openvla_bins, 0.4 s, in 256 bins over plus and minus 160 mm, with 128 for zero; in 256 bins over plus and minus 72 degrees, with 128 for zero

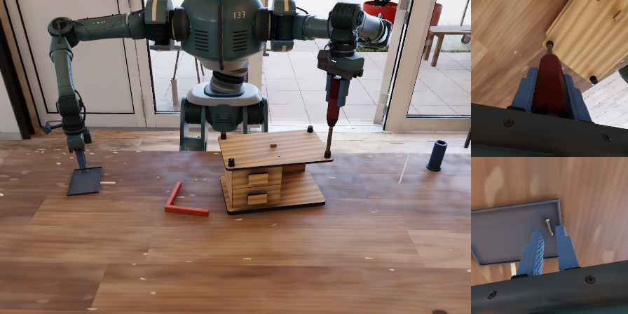R -518 20 1324, -1 85 53, -29 -51 81, 18. L 262 -151 1025, 1 86 52, -56 -43 71, 31. Base. Camera 753, 0 -85 -53

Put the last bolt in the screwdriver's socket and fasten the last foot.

128 128 128 128 128 128 41 128 128 128 128 128 128 0 128 128 128
